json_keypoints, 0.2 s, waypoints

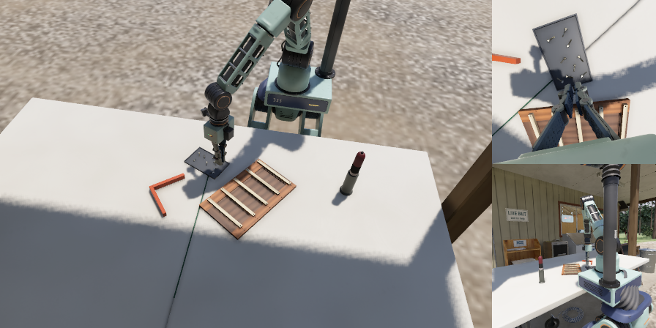R 427 -227 65, 1 2 -100, -90 45 0, 7. Base. Camera 1290 -49 1035, -66 -6 -75, -15 99 5
{"arm": {"points": [425.7, -229.5, 184.9, 439.4, -233.1, 65.0, 415.6, -221.2, 64.9]}, "base": [0.0, 0.0, 0.000]}

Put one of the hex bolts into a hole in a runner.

{"arm": {"points": [416.1, -231.8, 181.0, 438.9, -207.9, 64.9, 413.8, -199.0, 64.9]}, "base": [0.0, -0.1, 0.000]}
